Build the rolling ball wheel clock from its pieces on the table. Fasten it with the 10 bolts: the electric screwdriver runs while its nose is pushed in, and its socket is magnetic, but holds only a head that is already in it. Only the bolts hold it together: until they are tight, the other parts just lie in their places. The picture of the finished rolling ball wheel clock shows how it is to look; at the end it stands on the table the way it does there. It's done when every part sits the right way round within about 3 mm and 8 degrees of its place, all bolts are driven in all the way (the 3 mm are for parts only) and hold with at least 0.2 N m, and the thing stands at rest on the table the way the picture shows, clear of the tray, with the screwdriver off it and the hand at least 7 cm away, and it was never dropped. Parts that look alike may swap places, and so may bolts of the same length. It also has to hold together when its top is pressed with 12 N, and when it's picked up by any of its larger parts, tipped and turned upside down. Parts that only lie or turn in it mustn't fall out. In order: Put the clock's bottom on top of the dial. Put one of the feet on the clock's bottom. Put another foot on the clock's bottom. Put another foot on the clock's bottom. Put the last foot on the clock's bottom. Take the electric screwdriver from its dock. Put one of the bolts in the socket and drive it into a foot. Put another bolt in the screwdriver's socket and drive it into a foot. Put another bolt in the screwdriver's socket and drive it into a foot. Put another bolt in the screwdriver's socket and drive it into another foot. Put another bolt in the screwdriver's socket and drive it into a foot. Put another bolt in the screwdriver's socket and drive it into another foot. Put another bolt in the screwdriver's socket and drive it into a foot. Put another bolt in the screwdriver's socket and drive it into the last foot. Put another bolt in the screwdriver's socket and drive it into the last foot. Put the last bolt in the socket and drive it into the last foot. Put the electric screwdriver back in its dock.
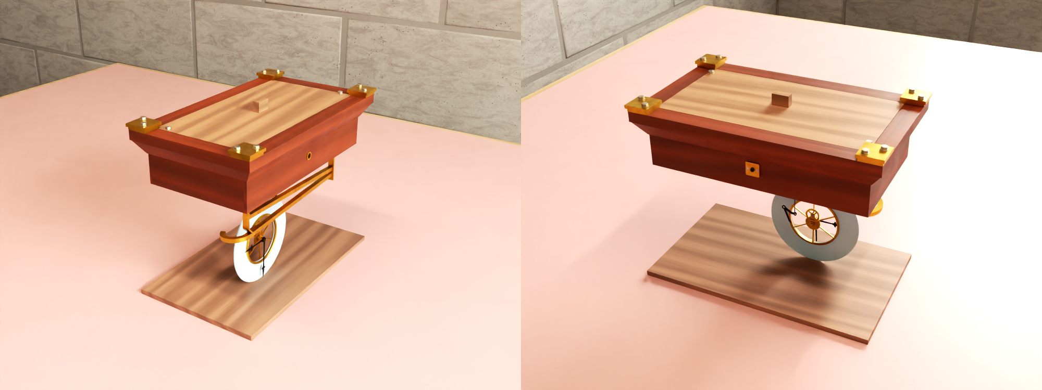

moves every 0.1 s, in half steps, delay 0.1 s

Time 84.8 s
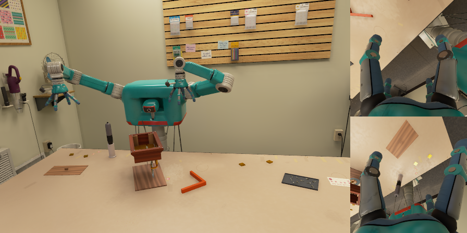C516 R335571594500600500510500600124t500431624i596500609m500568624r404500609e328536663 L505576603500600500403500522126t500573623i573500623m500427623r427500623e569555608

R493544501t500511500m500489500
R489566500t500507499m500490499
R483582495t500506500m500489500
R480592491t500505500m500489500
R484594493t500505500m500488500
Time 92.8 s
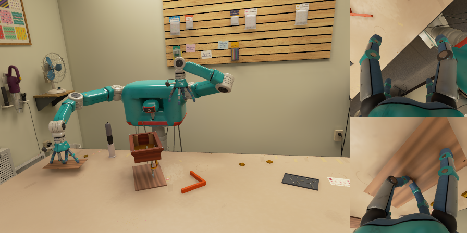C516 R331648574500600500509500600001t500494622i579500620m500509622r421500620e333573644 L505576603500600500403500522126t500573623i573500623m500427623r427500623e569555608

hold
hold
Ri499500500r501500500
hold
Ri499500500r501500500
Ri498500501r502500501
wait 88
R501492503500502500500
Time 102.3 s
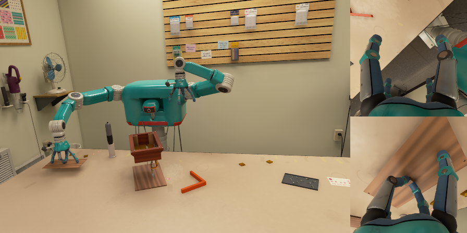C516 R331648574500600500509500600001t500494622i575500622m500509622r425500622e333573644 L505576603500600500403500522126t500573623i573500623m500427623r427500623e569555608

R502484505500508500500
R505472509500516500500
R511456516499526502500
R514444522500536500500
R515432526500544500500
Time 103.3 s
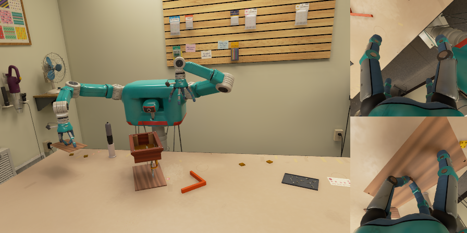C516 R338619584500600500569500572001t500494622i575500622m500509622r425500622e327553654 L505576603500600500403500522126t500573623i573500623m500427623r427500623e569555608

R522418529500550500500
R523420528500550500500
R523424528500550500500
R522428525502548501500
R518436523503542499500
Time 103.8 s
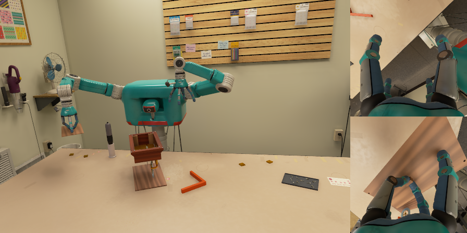C516 R344599591500600500595500533001t500494622i575500622m500509622r425500622e326543661 L505576603500600500403500522126t500573623i573500623m500427623r427500623e569555608

R513448521501534498500
R508460517500524500500e504478515
R508474512500514500500
R507486505500506500500
hold
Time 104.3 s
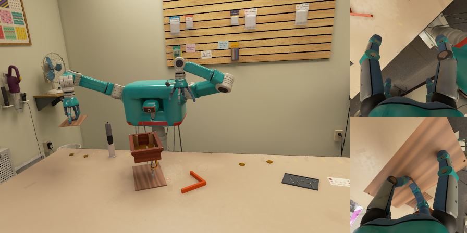C516 R347590594500600500599500513001t500494622i575500622m500509622r425500622e327538664 L505576603500600500403500522126t500573623i573500623m500427623r427500623e569555608

hold
hold
hold
hold
hold
hold
hold
hold
hold
hold
hold
hold
Rt500521484
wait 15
B498500502
R506496496 L505496504500498500500 B491500510
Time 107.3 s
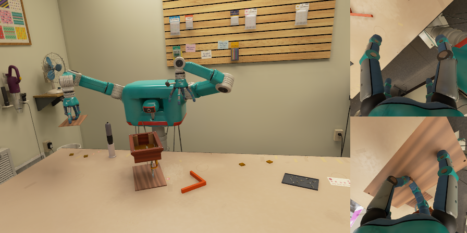C516 R347590594500600500599500513001t500494622i575500622m500509622r425500622e327538664 L505576603500600500403500522126t500573623i573500623m500427623r427500623e569555609

R518496484500496500500 L517496512500496500500 B479500525
R538492473499490502500 L533496523497492501500 B466499540
R549492467497488501500 L544496530497488501500 B456500554
R556496463498488499500 L544496528500488500500 B447500564
R551498468500490500500 L540498524500490500500 B443501574
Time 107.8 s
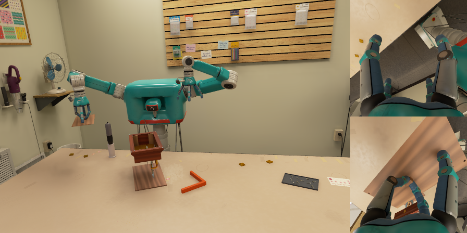C516 R370590593500600500595500531001t500494622i575500622m500509622r425500622e342538659 L523576631500600499400500504126t500573623i573500623m500427623r427500623e588554653

R550498472500490500500 L536498522500490500500 B440501582
R543494482498492499500 L529496524500492500500 B442502586
R531498490500494500500 L519496517500494500500 B447503586
B455504581
R492500499500502500500 L497498492503502499500e498496495 B465505572
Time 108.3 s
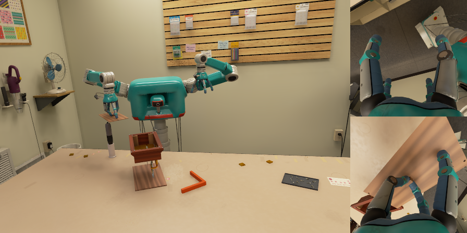C516 R407590605500600500583500556001t500494622i575500622m500509622r425500622e364539661 L544576683500600499403500476126t500573623i573500623m500427623r427500623e601553722

R471500507500506500500 L484498482503506499500 B477506558
R449500510500510500500 L473498466500508500500 B491507544
R446500513500510500500 L475498463500510500500 B505507538
R459498508500508500500 L483500469500508500500 B519507534
R472498503 L488498482500506500500 B531508536
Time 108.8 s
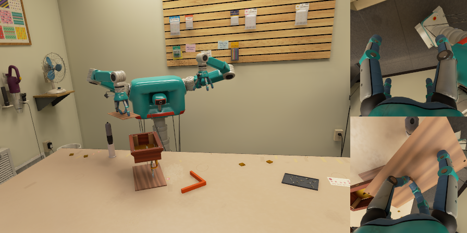C516 R419590606500600500577500564001t500494622i575500622m500508622r425500622e368539653 L548576697500600500405500467126t500573623i573500623m500427623r427500623e601554737

R489498500502502501500 L495498491 B540508536
B545508541
R505496498500498500500 L502496505500498500500 B548509544
R509496500 B547511540
R503498503500500500500 L504498500 B542512533
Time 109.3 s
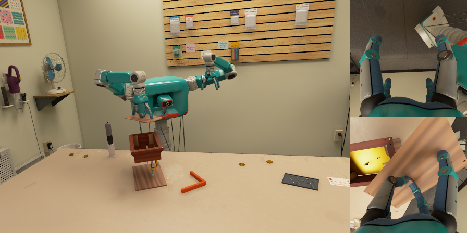C516 R458590579500600500561500579001t500494622i575500622m500508622r425500622e400539612 L564576697500600500415500447126t500573623i573500623m500427623r427500623e607554747

R483496508500504500500 L501498492500504500500 B533513521
R461492509500508500500 L495496482500508500500 B522514504
R443494510498512499500 L491494470500512500500 B511515486
R430494511498514499500 L488494464498514499500 B506516474
R438496507501512498500 L485496465498512499500 B508515470
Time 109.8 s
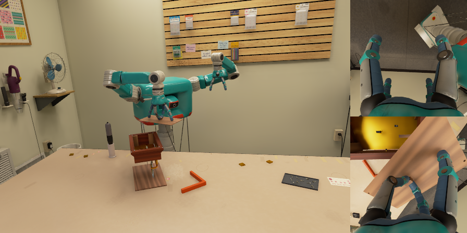C516 R468590569500600500560500580001t500494622i575500622m500508622r425500622e400538602 L572576688500600500416500446126t500573623i573500623m500427623r427500623e610555737

R456498505500508500500 L491498472500508500500 B512514462
R460500502502508501500e465496515 L492502468500508500500 B516513443
R438498506502512501500 L481498459501512498500e490498454 B520512427
R428496510500514500500 L474494456501514498500 B523509416
R433496512500512500500 L475496458500512500500 B525507406
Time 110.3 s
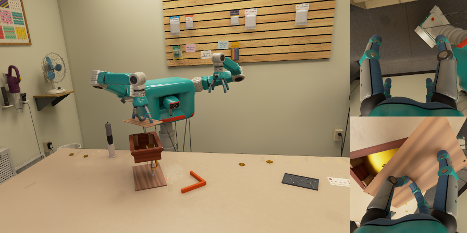C516 R441590566500600500575500566001t500494622i575500622m500508622r425500622e379539610 L568576661500600500406500465126t500573623i573500623m500427623r427500623e613556700

R446496513500510500500 L475498467499510502500 B528504400
R457496514500508500500 L474498480498508499500 B530501398
R469498506 L478498486 B531498401
R485498500 L486498496500500500500 B532495406
R500496491500496500500 L495496507500496500500 B532492419
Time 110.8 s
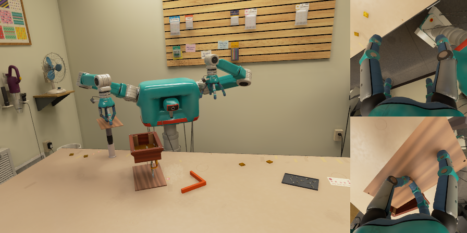C516 R394590576500600500595500532001t500494622i575500622m500508622r425500622e354541640 L547576616501600500400501503126t500573623i573500623m500427623r427500623e604556635

R514496478500492500500 L506496516500492500500 B530489433
R527498464500490500500 L518498523500490500500 B526487452
R540496454499486502500 L530496531499488502500 B523485471
R542494449499486502500 L534498528499486502500 B519483480
R531498455500488500500 L526498520500488500500 B513482488
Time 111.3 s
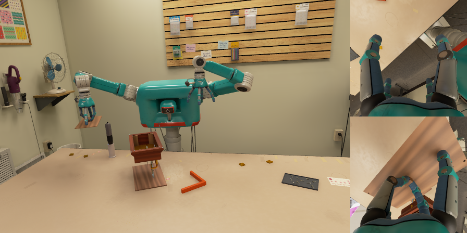C516 R373590579500600500599500515001t500494622i575500622m500508622r425500622e351539648 L531576591500600499402500521126t500573623i573500623m500427623r427500623e594555596

R523498467500490500500 L520496520500490500500 B508480499
R528494471499490502500 L524494526500490500500 B503479511
R532492473499492502500 L525496522500490500500
R521496483498494499500 L517498512
R497498503498500499500 L499498502500500500500
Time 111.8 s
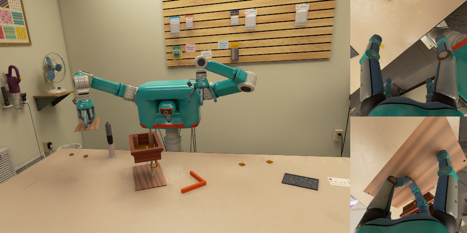C516 R379590567499600500597501522001t500494622i575500622m500508622r425500622e356539636 L535576591500600499401500513126t500573623i573500623m500427623r427500623e600554598

R487498514500504500500 L490496498500504500500
R490496513 L493496497
hold
R498498504 L497498501
hold
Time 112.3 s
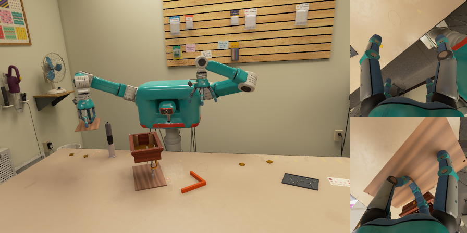C516 R377590569500600500598500521001t500494622i575500622m500508622r425500622e355540638 L534576591500600500401500515126t500573623i573500623m500427623r427500623e598554597

hold
B500500500
hold
hold
hold
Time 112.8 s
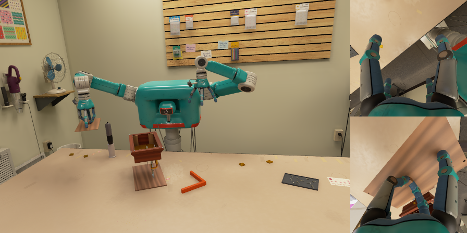C516 R377590569500600500598500521001t500494622i575500622m500508622r425500622e355540638 L533576590500600500401500515126t500573623i573500623m500427623r427500623e598554597

hold
hold
hold
hold
L501498503
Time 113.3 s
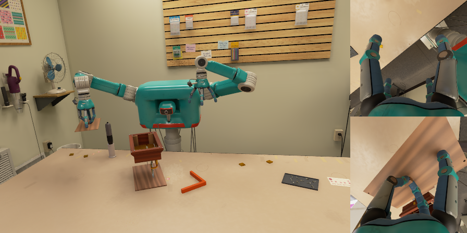C516 R377590569500600500598500521001t500494622i575500622m500508622r425500622e355540638 L533576591500600500401500515126t500573623i573500623m500427623r427500623e598554597

hold
hold
hold
hold
hold
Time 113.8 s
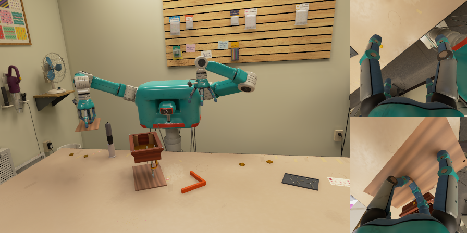C516 R377590569500600500598500521001t500494622i575500622m500508622r425500622e355540638 L534576591500600500401500515126t500573623i573500623m500427623r427500623e598554597

hold
hold
hold
hold
hold
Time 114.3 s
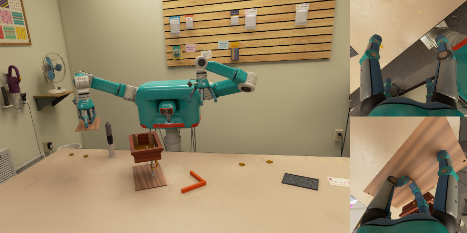C516 R377590569500600500598500521001t500494622i575500622m500508622r425500622e355540638 L534576591500600500401500515126t500573623i573500623m500427623r427500623e598554597

hold
hold
hold
hold
hold
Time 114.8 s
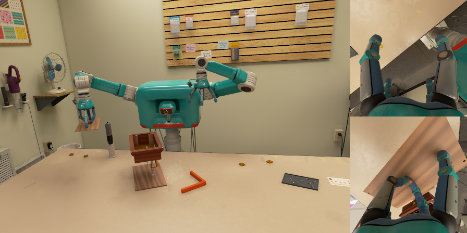C516 R377590569500600500598500521001t500494622i575500622m500508622r425500622e355540638 L534576591500600500401500515126t500573623i573500623m500427623r427500623e598554597

hold
hold
hold
hold
hold
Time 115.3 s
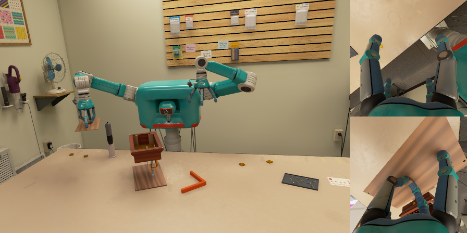C516 R377590569500600500598500521001t500494622i575500622m500508622r425500622e355540638 L533576591500600500401500515126t500573623i573500623m500427623r427500623e598554597

hold
hold
hold
hold
hold
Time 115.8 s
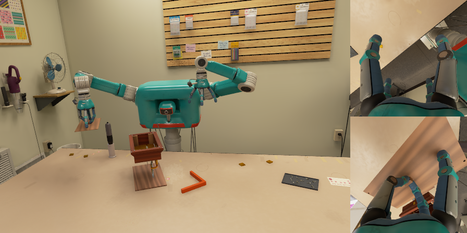C516 R377590569500600500598500521001t500494622i575500622m500508622r425500622e355540638 L533576591500600500401500515126t500573623i573500623m500427623r427500623e598554597

hold
hold
hold
hold
hold
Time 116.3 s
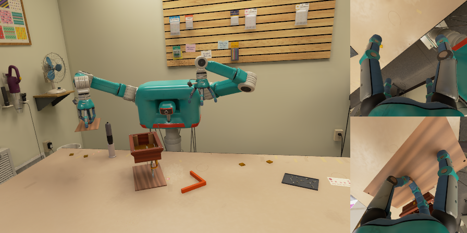C516 R377590569500600500598500521001t500494622i575500622m500508622r425500622e355540638 L533576591500600500401500515126t500573623i573500623m500427623r427500623e598554597

Rt500522483
hold
hold
hold
hold
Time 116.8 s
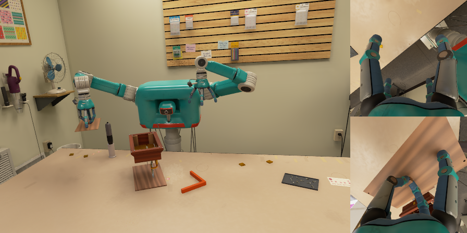C516 R377590569500600500598500521001t500494622i575500622m500508622r425500622e355540638 L533576591500600500401500515126t500573623i573500623m500427623r427500623e598554597

hold
hold
hold
R507498499
R518498495
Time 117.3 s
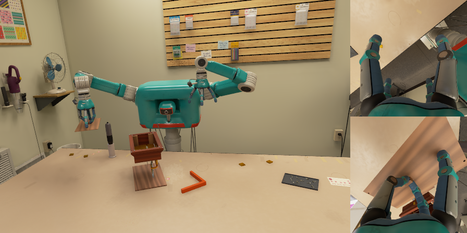C516 R377590569500600500598500521001t500494622i575500622m500508622r425500622e355540638 L533576591500600500401500515126t500573623i573500623m500427623r427500623e598554597

R533500489
R550502485
R569502478501500498500
R585502472
R593504469501500498500
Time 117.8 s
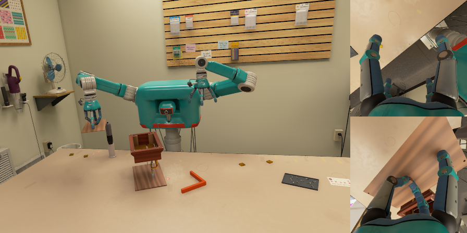C516 R391592565500600501598500521001t500494622i575500622m500508622r425500622e362539629 L533576591500600500401500515126t500573623i573500623m500427623r427500623e598554597

R593508469
R591510468503500499500
R591508468
R593506469
R592504471
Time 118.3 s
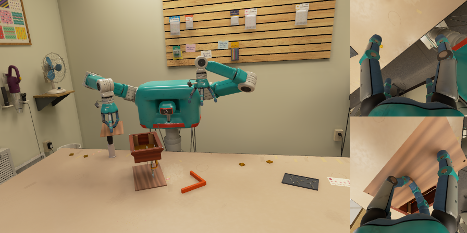C516 R416595555501600503598498521001t500494622i575500622m500508622r425500622e380541615 L533576591500600500401500515126t500573623i573500623m500427623r427500623e598554597

R590504470501500498500e577506460
R593504469
R593506469
R592508471501500498500
R579510474
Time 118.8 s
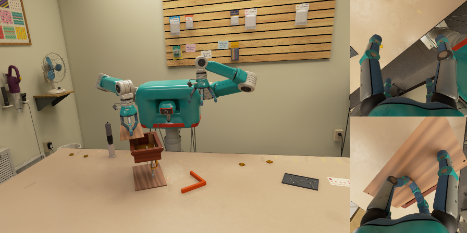C516 R442597547502600504598497521001t500494622i575500622m500508622r425500622e403545604 L534576591500600500401500515126t500573623i573500623m500427623r427500623e598554597

R565512481
R547516488
R529522493
R515522496
R504514500
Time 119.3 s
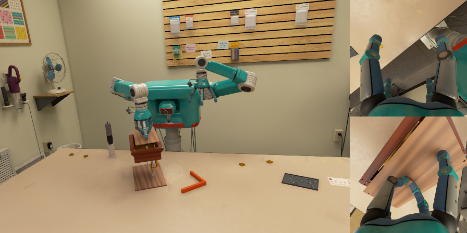C516 R456603542502600504598497521001t500494622i575500622m500508622r425500622e417551602 L534576591500600500401500515126t500573623i573500623m500427623r427500623e598554597

R499504502
hold
hold
hold
hold
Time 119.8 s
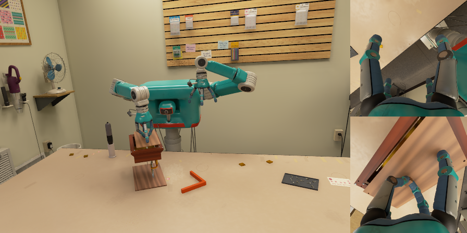C516 R456605542502600504598497521001t500494622i575500622m500508622r425500622e416551602 L533576591500600500401500515126t500573623i573500623m500427623r427500623e598554597

hold
hold
hold
hold
hold
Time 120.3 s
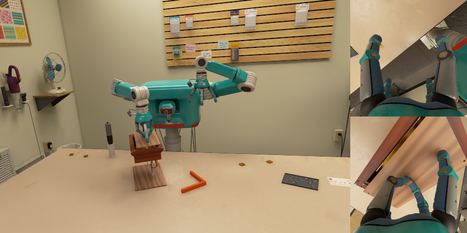C516 R456605542502600504598497521001t500494622i575500622m500508622r425500622e416551602 L533576591500600500401500515126t500573623i573500623m500427623r427500623e598554597

hold
hold
hold
hold
hold
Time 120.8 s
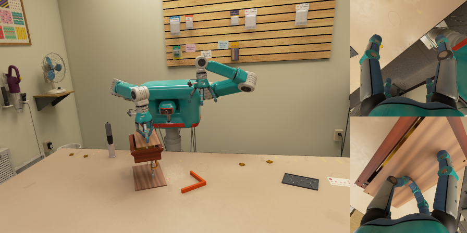C516 R456605542502600504598497521001t500494622i575500622m500508622r425500622e416551602 L533576591500600500401500515126t500573623i573500623m500427623r427500623e598554597

hold
hold
hold
hold
hold
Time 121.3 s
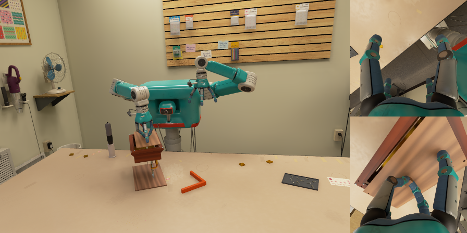C516 R456605542502600504598497521001t500494622i575500622m500508622r425500622e416551602 L533576591500600500401500515126t500573623i573500623m500427623r427500623e598554597

hold
hold
hold
hold
hold
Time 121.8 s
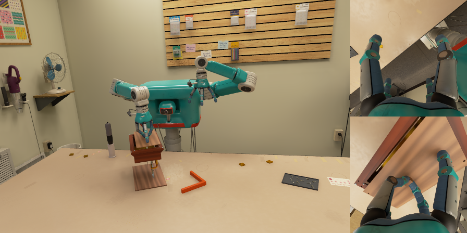C516 R456605542502600504598497521001t500494622i575500622m500508622r425500622e416551602 L533576591500600500401500515126t500573623i573500623m500427623r427500623e598554597

hold
hold
hold
hold
hold
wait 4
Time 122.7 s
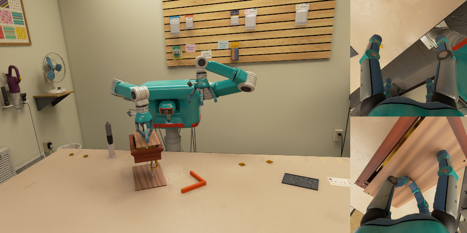C516 R456605542502600504598497521001t500494622i575500622m500508622r425500622e416551602 L533576591500600500401500515126t500573623i573500623m500427623r427500623e598554597

R499498502
R496500505501500498500
R491502509
R490502513500500496500
R492502514
R493500512
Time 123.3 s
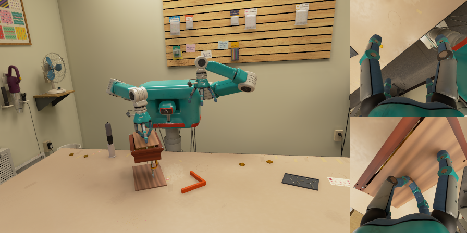C516 R454606544505600504598494521001t500494622i575500622m500508622r425500622e411550602 L533576591500600500401500515126t500573623i573500623m500427623r427500623e598554597

R494500508501500498500
R498504504
R500504500
R502502501
R502500501
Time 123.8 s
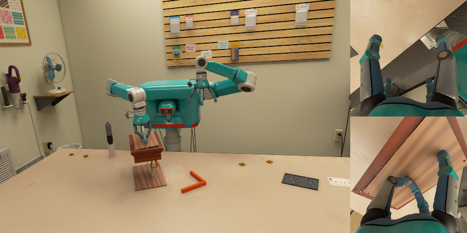C516 R454608545506600505598493521001t500494622i575500622m500508622r425500622e409551602 L534576591500600500401500515126t500573623i573500623m500427623r427500623e598554597

R500500500
R499498497
R499498497497500501500
R500498500496500500500
R501498503496500498500
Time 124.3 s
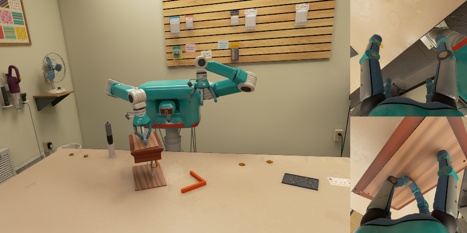C516 R453608544506600503598494521001t500494622i575500622m500508622r425500622e409551602 L534576591500600500401500515126t500573623i573500623m500427623r427500623e598554597

R499500502496500498500
R497500501
R496498500t500521484
R496498500499500502500
hold
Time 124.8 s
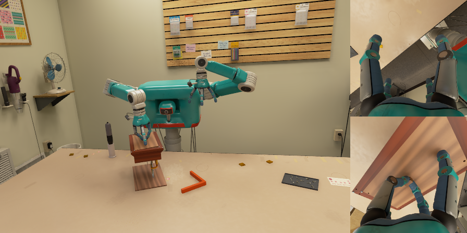C516 R453609544506600501597494522001t500494622i575500622m500508622r425500622e407551602 L534576591500600500401500515126t500573623i573500623m500427623r427500623e598554597

R497498503498502504500 L499496502
R498500504498502505500
R499500502499500508500
R501500503
hold
